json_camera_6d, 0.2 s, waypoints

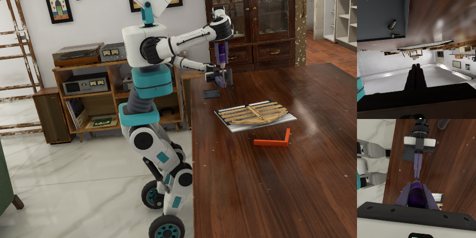R 237 -309 1860, 12 92 37, 99 -15 5, 35. L 252 -190 1921, 18 46 -87, 98 -18 11, 2. Base. Camera 663, -13 -92 -37
{"right": {"position": [0.237, -0.309, 1.860], "rotation": [-0.106, -0.357, 0.928, 0.987, -0.153, 0.054], "gripper": 0.035}, "left": {"position": [0.252, -0.190, 1.921], "rotation": [0.102, 0.872, 0.479, 0.978, -0.177, 0.114], "gripper": 0.002}, "base": [0.000, 0.000, 0.000]}

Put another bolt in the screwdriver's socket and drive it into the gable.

{"right": {"position": [0.237, -0.310, 1.859], "rotation": [-0.106, -0.357, 0.928, 0.987, -0.154, 0.053], "gripper": 0.000}, "left": {"position": [0.251, -0.188, 1.923], "rotation": [0.100, 0.869, 0.485, 0.978, -0.176, 0.114], "gripper": 0.017}, "base": [0.000, 0.000, 0.000]}
